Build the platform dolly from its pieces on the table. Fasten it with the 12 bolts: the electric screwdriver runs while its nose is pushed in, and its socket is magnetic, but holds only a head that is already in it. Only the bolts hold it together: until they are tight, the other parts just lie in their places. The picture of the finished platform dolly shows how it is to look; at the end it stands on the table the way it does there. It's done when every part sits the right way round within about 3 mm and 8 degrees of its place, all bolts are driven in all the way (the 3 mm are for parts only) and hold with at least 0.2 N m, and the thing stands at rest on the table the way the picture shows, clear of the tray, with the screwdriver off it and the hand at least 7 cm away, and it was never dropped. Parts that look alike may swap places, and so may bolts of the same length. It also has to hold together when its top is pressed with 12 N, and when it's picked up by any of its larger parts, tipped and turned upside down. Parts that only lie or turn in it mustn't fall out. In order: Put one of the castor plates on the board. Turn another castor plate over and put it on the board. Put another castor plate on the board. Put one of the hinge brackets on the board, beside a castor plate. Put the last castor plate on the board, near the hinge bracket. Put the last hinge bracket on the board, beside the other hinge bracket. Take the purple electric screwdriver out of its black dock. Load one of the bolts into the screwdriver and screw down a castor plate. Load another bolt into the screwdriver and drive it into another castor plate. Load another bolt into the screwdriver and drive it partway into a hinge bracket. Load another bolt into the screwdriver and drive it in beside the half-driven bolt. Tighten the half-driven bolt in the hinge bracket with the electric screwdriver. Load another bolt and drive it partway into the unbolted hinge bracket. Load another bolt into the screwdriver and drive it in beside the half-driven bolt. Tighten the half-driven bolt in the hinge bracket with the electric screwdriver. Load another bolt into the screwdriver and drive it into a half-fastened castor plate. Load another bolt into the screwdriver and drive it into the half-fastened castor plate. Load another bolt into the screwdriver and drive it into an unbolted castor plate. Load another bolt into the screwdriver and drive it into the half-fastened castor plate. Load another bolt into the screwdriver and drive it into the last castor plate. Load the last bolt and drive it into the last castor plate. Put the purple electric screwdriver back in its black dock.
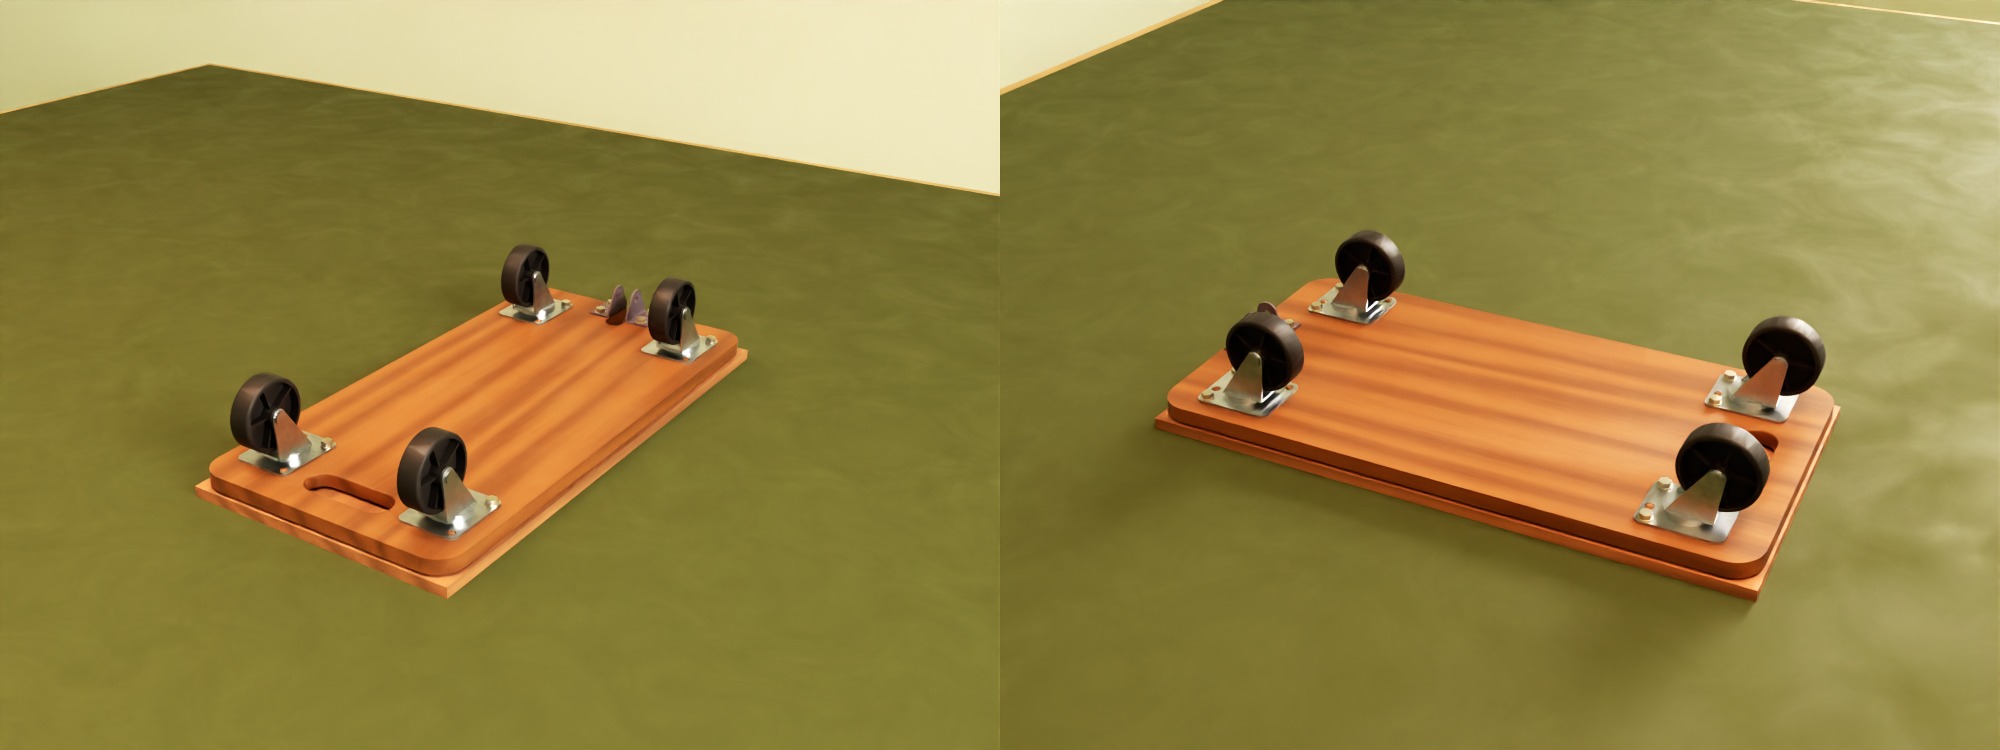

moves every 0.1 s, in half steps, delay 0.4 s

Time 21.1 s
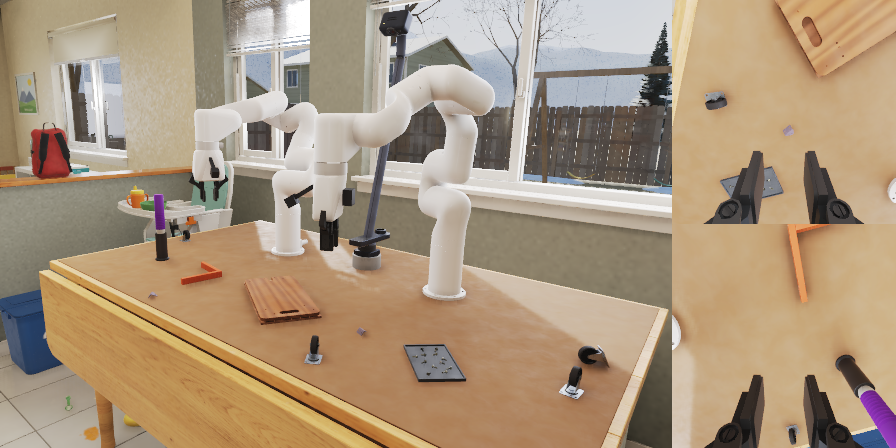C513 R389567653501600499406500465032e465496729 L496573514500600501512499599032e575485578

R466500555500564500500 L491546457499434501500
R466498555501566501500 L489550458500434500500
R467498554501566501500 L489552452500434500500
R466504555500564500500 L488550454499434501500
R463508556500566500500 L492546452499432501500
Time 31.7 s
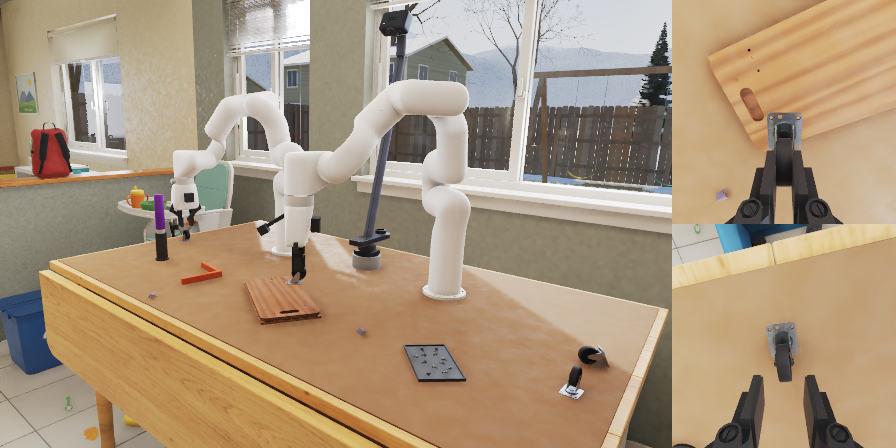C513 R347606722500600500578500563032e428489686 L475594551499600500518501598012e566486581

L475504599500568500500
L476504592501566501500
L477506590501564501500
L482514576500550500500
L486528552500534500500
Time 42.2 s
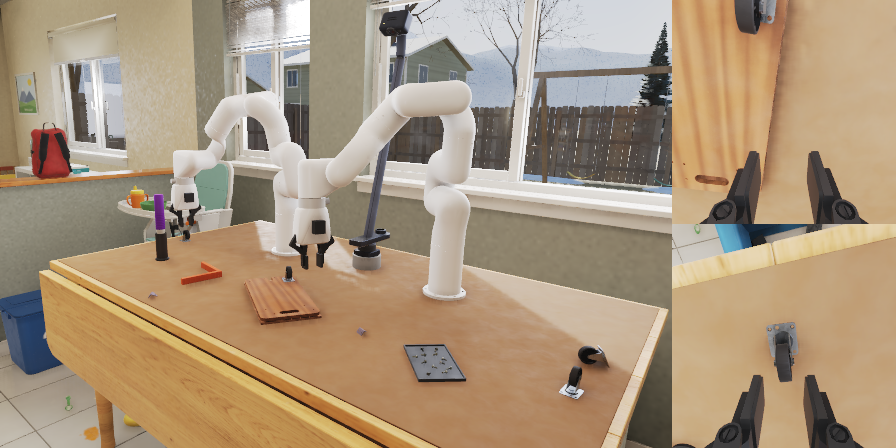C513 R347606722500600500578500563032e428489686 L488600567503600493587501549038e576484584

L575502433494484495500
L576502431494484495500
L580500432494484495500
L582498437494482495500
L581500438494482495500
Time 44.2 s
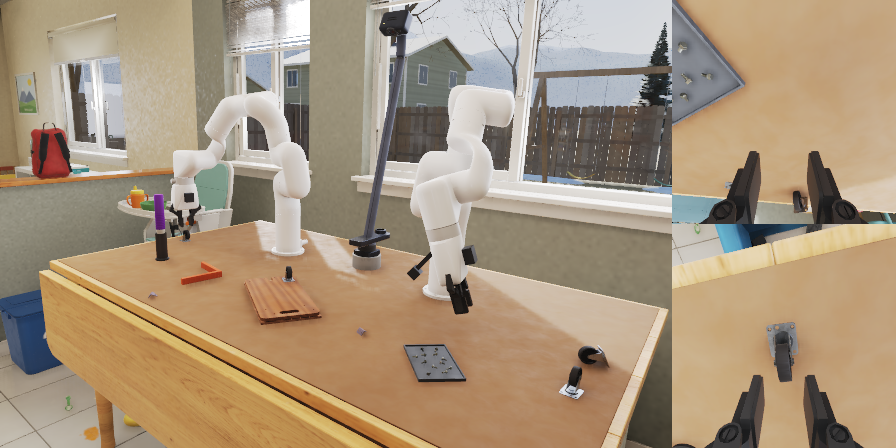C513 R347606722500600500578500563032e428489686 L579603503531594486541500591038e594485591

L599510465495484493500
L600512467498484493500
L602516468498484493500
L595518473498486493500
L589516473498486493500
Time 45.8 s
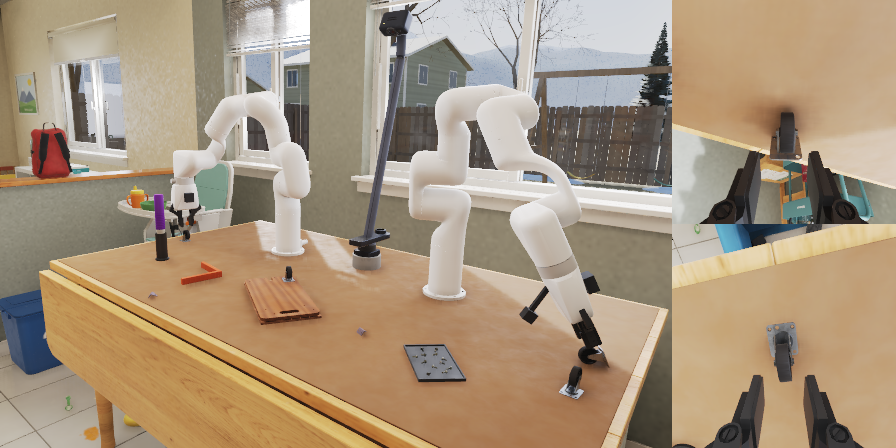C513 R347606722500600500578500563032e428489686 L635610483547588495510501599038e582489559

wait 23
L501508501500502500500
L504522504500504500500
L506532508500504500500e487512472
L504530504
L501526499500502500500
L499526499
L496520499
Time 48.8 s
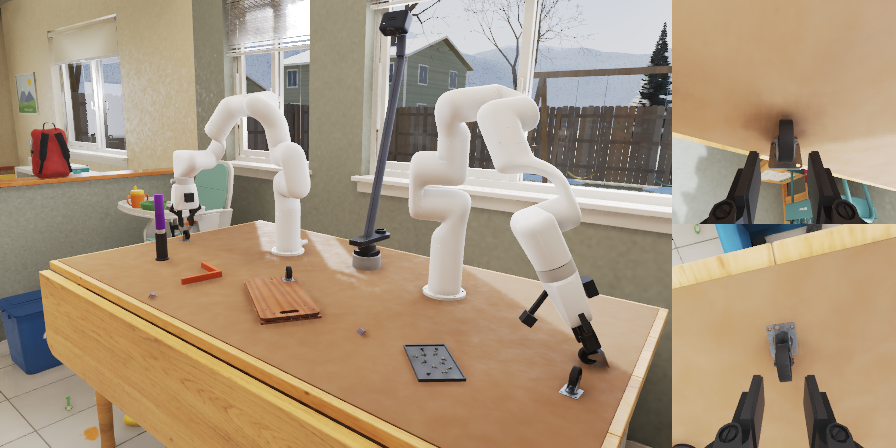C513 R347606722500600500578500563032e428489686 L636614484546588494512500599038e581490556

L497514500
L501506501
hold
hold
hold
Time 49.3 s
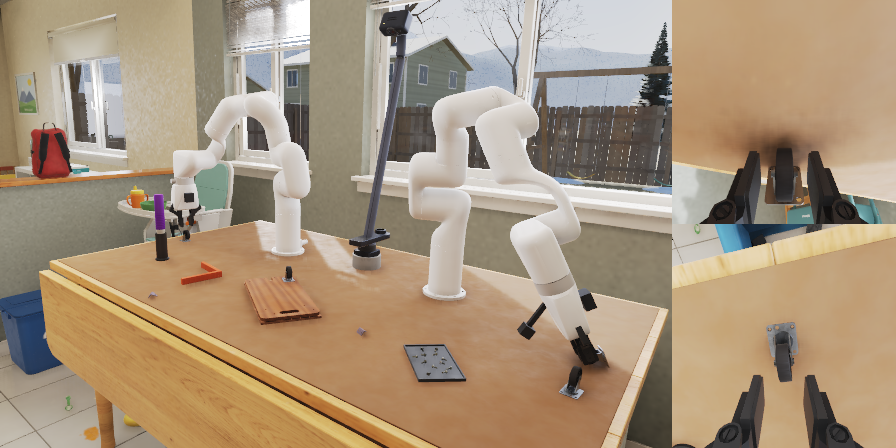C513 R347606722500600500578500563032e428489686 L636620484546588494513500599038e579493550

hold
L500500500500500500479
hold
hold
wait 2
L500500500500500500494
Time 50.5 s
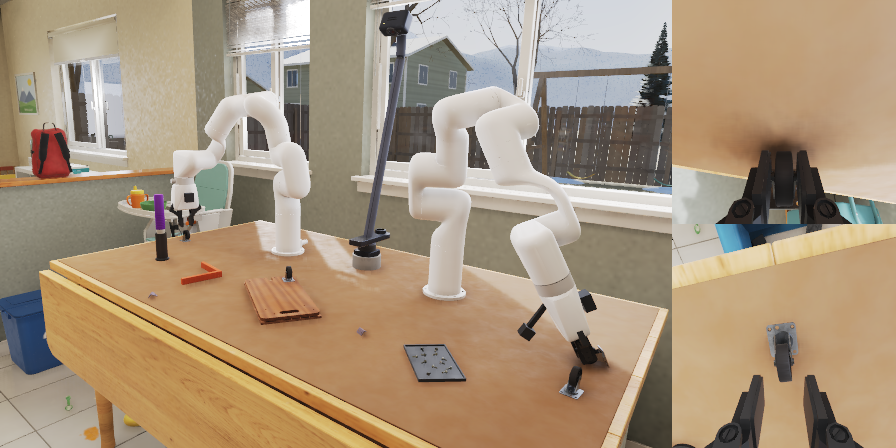C513 R347606722500600500578500563032e428489686 L636620484546588494513500599020e579493550

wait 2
L500488500
L500472503
L499466501500500508500
L494474503502500518500
L492480503504500528500
L486484504506500532500
L486484504505500537500
L486486504505500537500
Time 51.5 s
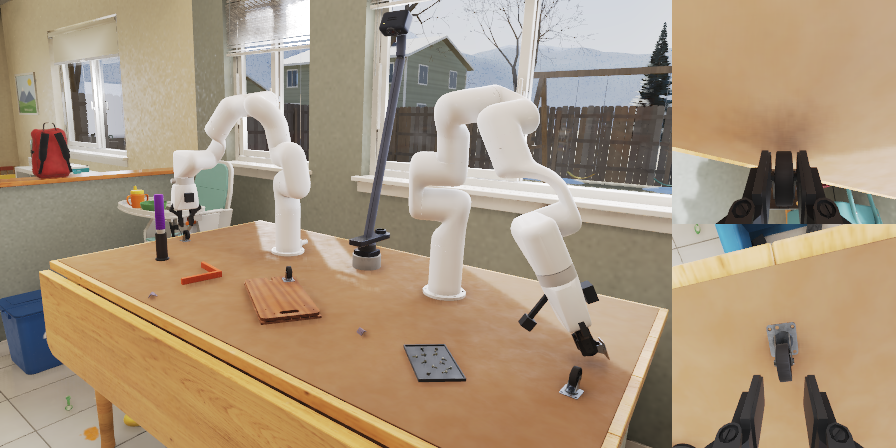C513 R347606722500600500578500563032e428489686 L635614484541591494513501599020e582489557

L490486505505498537500
L486484504503500538500
L487482505505500539500
L487482505506500538500
L487484505506500538500
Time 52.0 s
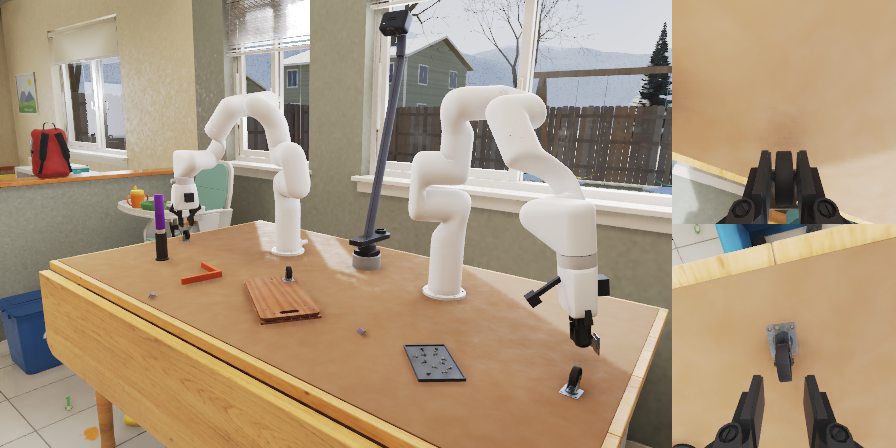C513 R347606722500600500578500563032e428489686 L632610485509600499513500599020e587488561

L490484505505500539500
L490488505505500539500
L490494505506500538500
L490500505506500538500
L492504506506500538500
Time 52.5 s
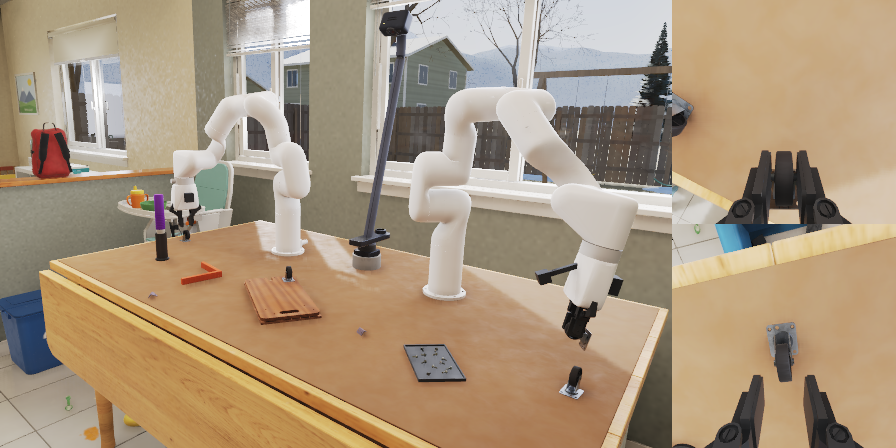C513 R347606722500600500578500563032e428489686 L628605487474597503513501599020e591490558

L490508508506500538500
L489512509506498538500
L490516508506498538500
L489518506506500538500
L489516506506500535500
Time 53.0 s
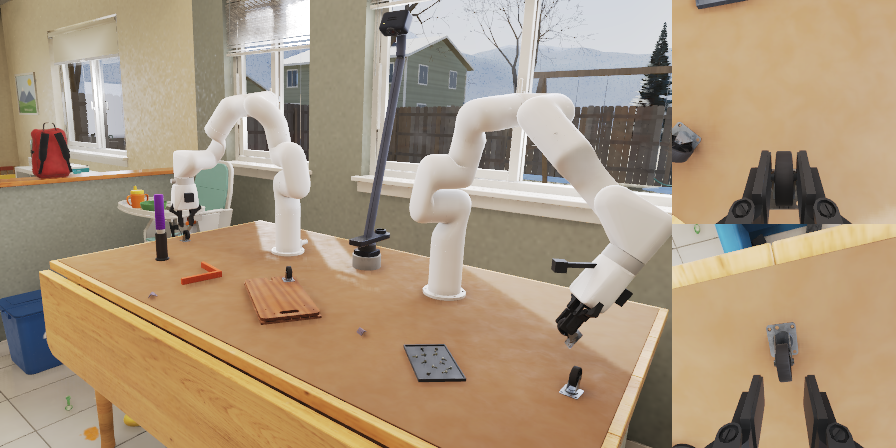C513 R347606722500600500578500563032e428489686 L625605488443582507513501599020e599496548

L492512506504500534500
L493512505504500528500
L494514503502500518500
L496518502502500510500
L500520503
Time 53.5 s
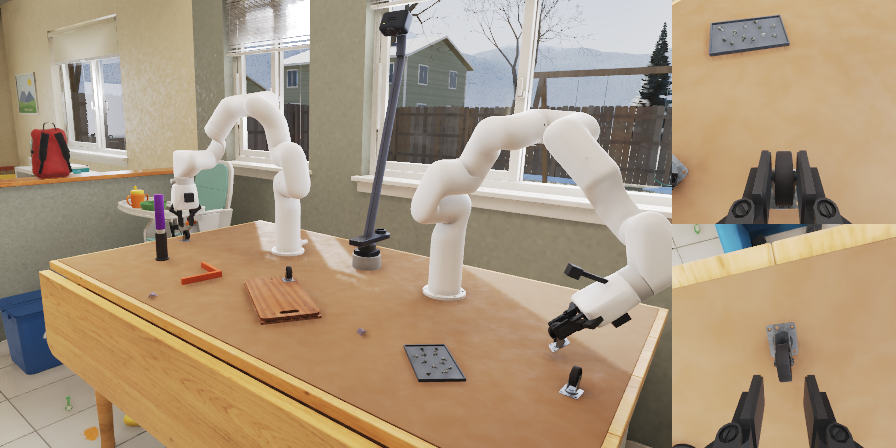C513 R347606722500600500578500563032e428489686 L622609489419558510513501599020e610507539

L500516500
hold
hold
hold
hold
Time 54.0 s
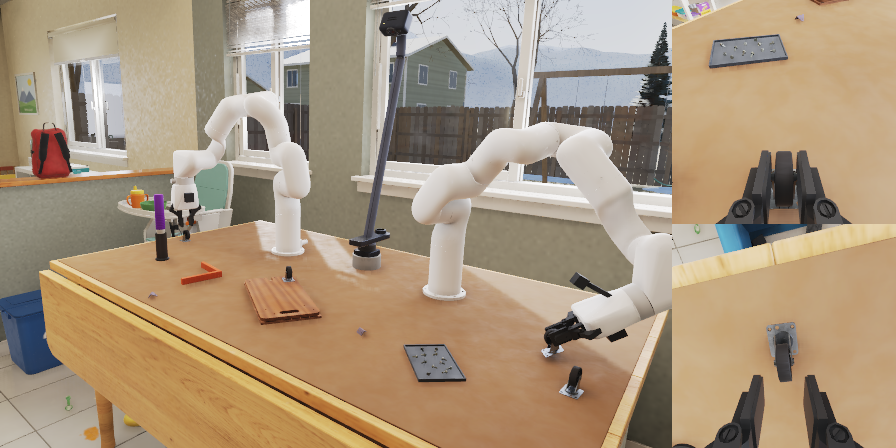C513 R347606722500600500578500563032e428489686 L621613489414550511513500599020e615513536

L500502500
L500504500
L500506500
L500506500
L503506500
L506508500
L508508500
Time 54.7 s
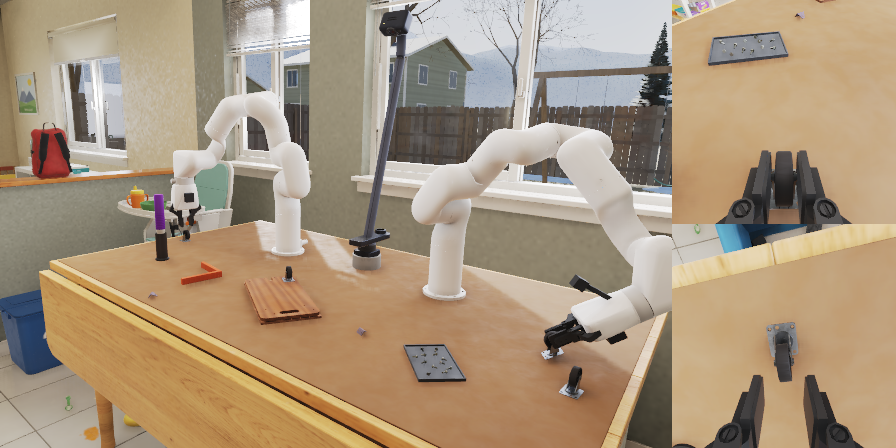C513 R347606722500600500578500563032e428489686 L621614489414550511513500599020e615514535

L511510499
L513510498
L513510498
L511506499
hold
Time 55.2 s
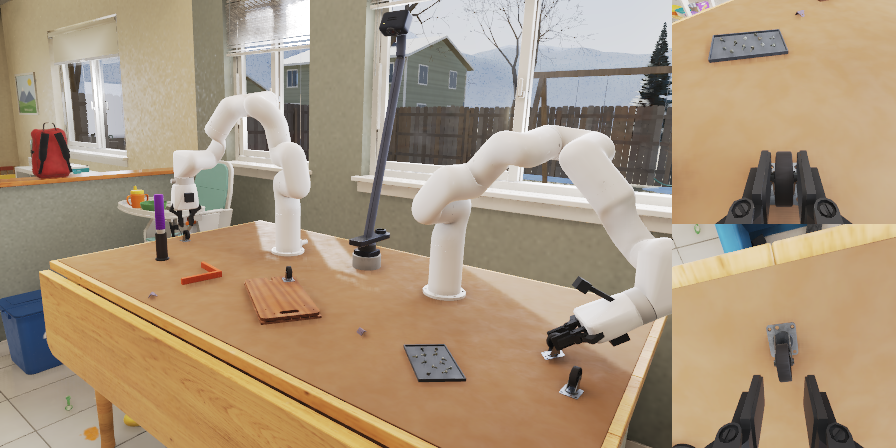C513 R347606722500600500578500563032e428489686 L623615489414550511513500599020e616515535

hold
hold
hold
hold
hold
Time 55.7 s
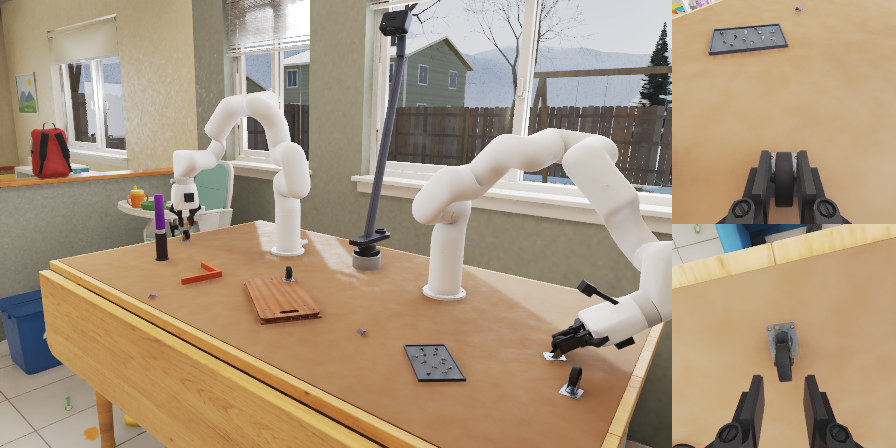C513 R347606722500600500578500563032e428489686 L625616489414550511513500599020e617517534

L500500500500500500517e518496516
L499498499
L500496500
hold
L501498501
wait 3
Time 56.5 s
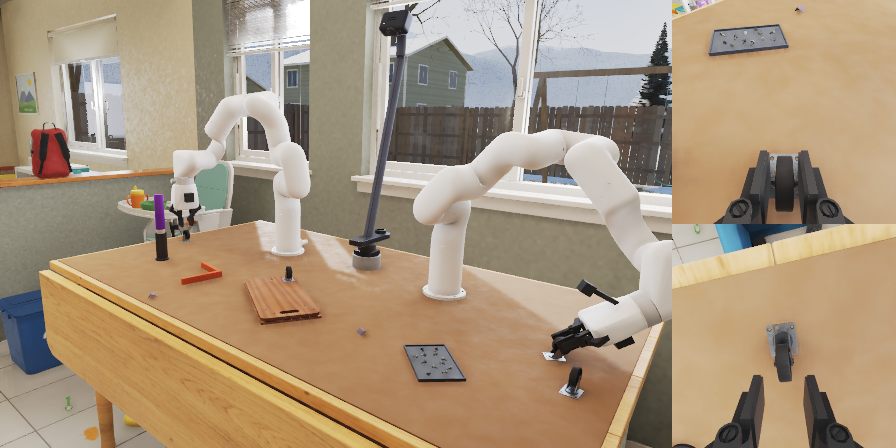C513 R347606722500600500578500563032e428489686 L625616489414550511513500599031e619516536

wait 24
L500498500
L499490499498500493500
L499480499498500485500
L501466499497500473500
L503464503497500468495
L504462498494500465500
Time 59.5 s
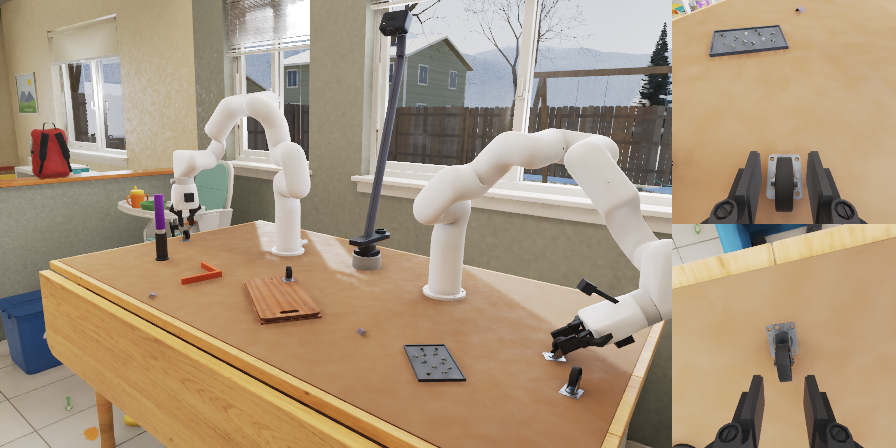C513 R347606722500600500578500563032e428489686 L625615489415552511513500599037e618515537

L501470501495500463500
L500480500497500462505
L497494500497500462500
L497502500497500462500
L499500499495502461500
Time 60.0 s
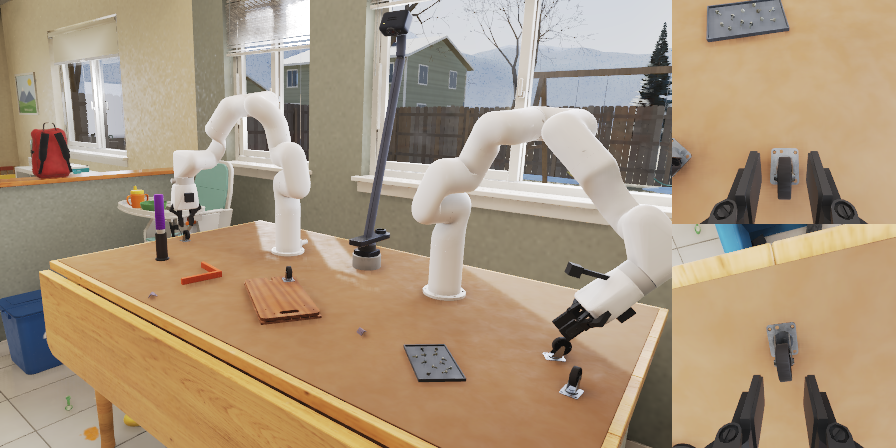C513 R347606722500600500578500563032e429489686 L626606489434574508512501599032e605499547

L496502502495502463500
L497500500495500463500
L500502500497500462500
L499502499494500462500
L497502500494500465500
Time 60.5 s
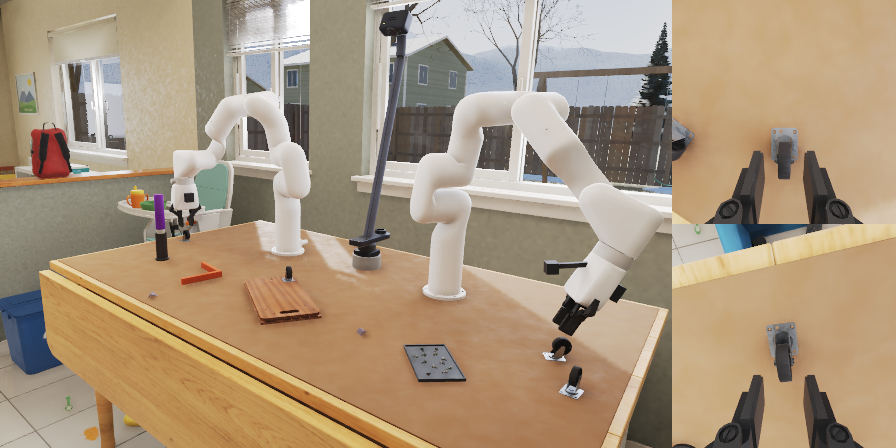C513 R347606722500600500578500563032e429489686 L625605489463593504513501599032e594490558

L497500500496500469500
L500502500499500477500
L500502500499500486500
hold
hold
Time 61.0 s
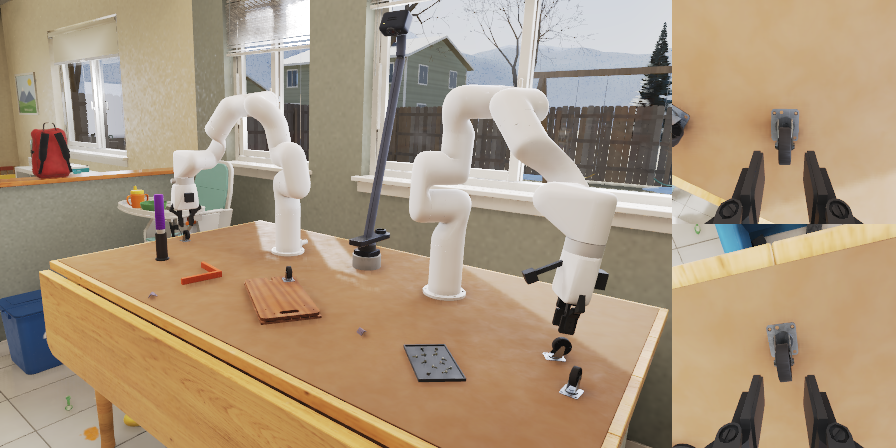C513 R347606722500600500578500563032e429489686 L625605489494600500513501599032e589486568

L503500500
hold
hold
hold
hold
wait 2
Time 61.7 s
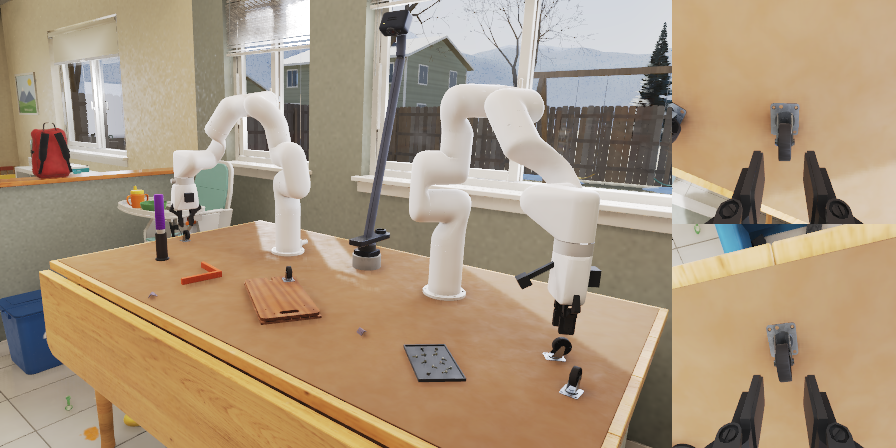C513 R347606722500600500578500563032e428489686 L625606489500600500513500599032e588486569

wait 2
L500506500500502500500
L503516500
L501526501500502500500
L501526501
L499522501
L500518500
L500516500
hold
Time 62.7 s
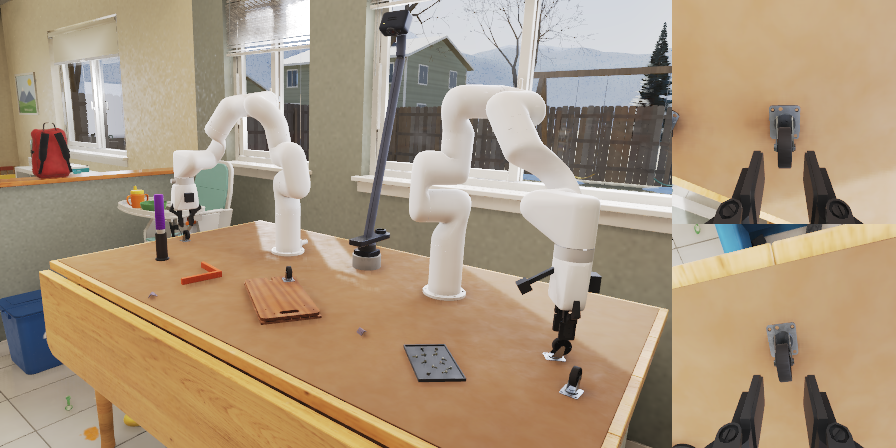C513 R347606722500600500578500563032e428489686 L625610489500600500514500599032e589487565

hold
hold
hold
L500500500500500500468
hold
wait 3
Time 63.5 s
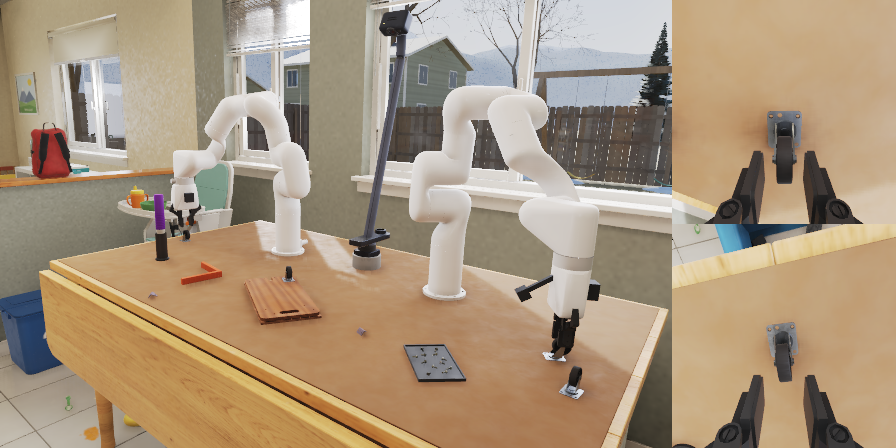C513 R347606722500600500578500563032e428489686 L625613489500600499514501599032e589488563

hold
hold
hold
hold
hold
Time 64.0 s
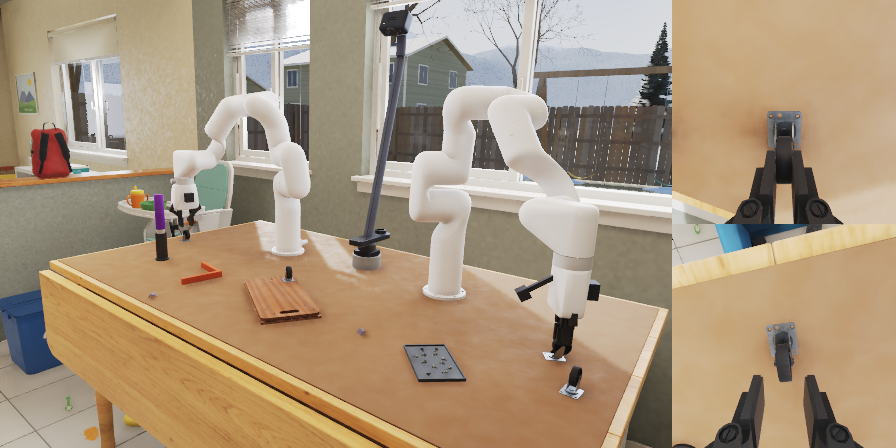C513 R347606722500600500578500563032e428489686 L625613489500600499514501599012e589488563

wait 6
L500498500
L499482501
L497464503
L486452504500504500500
L472452507500506500500
L447458511500510500500
L423470519503514500500
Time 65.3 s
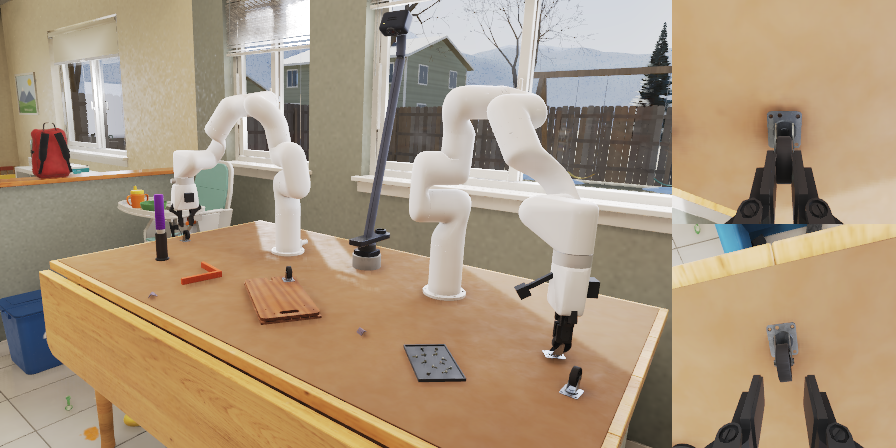C513 R347606722500600500578500563032e428489686 L625609489500600499514501599012e588487566

L408476521501518499500
L403474523500520500500
L399476525501520501500
L401482526501518501500
L402484527501518501500
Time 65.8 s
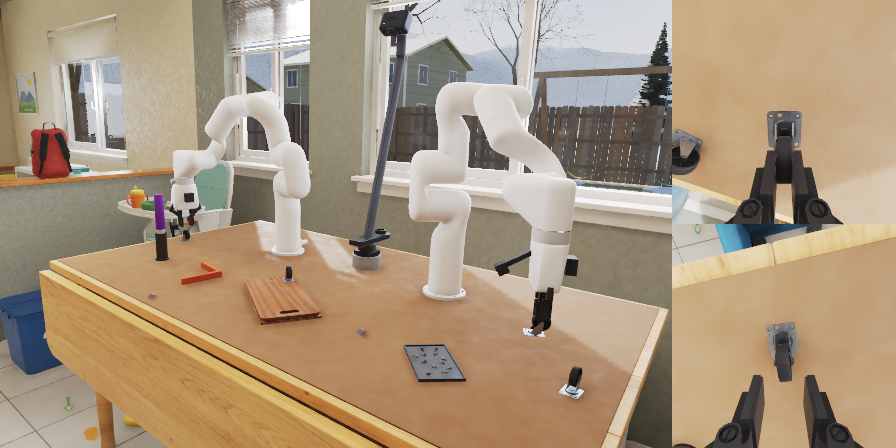C513 R347606722500600500578500563032e429489686 L609599493501600499525501597012e585484581

L404484526500518500500
L399488525500518500500
L399492522501520501500
L399496522501520501500
L398498521500518503500
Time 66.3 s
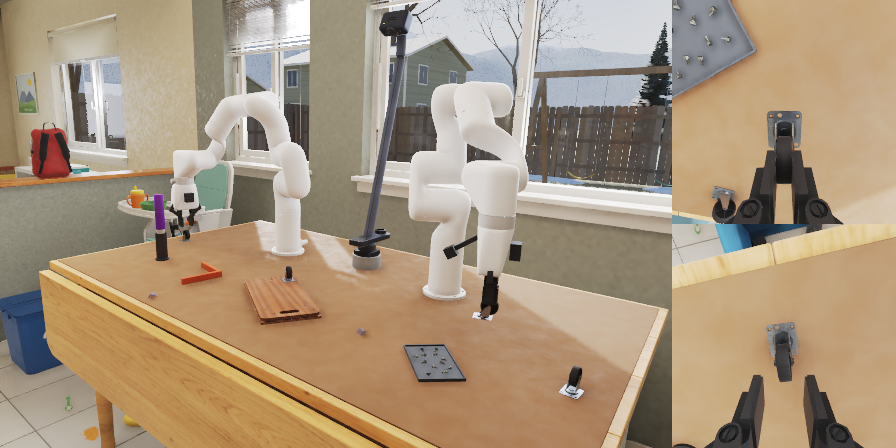C513 R347606722500600500578500563032e428489686 L582594500501600499542501591012e584485595

L398498521500518503500
L396498522500520500500
L399498525500520500500
L402498527501518501500
L405498524500518503500
